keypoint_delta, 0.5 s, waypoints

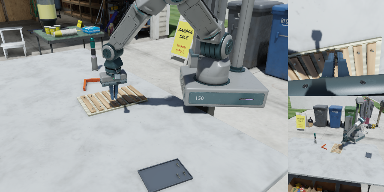R -138 480 964, -5 99 13, -93 0 -38, 6. Base. Camera 556, 0 44 90, 100 0 0

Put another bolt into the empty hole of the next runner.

R466512579473483554484483559 B500500500
